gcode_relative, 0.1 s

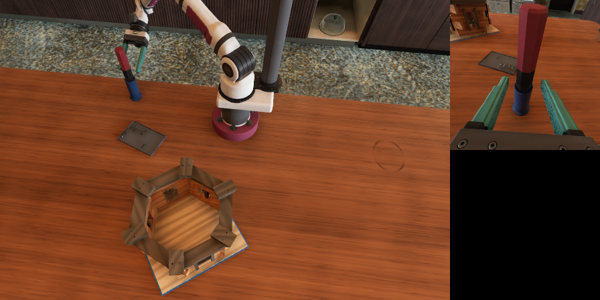R -100 -402 129, 90 -8 -43, -9 -100 0, 56. Camera 707 46 936, -53 -6 -85, -12 99 0

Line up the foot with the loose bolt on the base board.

G91 G1 X-11.7 Y0.5 Z5.9 A0.5 B0.8 C0.0 S55.5
